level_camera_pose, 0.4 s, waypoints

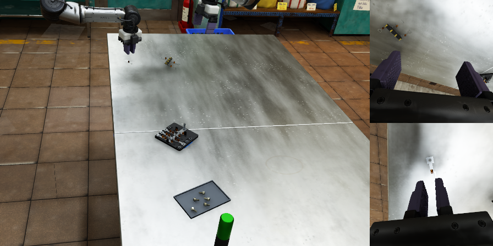R -191 797 1671, -6 99 8, 80 0 61, 16. L 138 634 1627, -13 99 -7, 48 0 -87, 94. Base. Camera 867, 5 58 81, 100 -9 0
R452699668494599508580500561016 L534658657487599493548500413094 B500500500

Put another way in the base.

R449710673494599509580500560016
